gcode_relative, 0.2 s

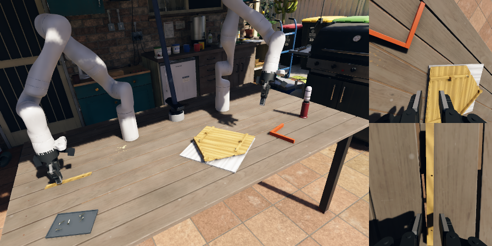R 274 -706 41, 0 0 -100, 100 -7 0, 25. L 439 301 190, 19 -37 -91, 54 -73 41, 24. Camera 1196 -535 641, -80 39 -46, 47 88 -7

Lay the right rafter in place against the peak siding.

T1 G91 G1 X-0.8 Y0.1 Z-4.2
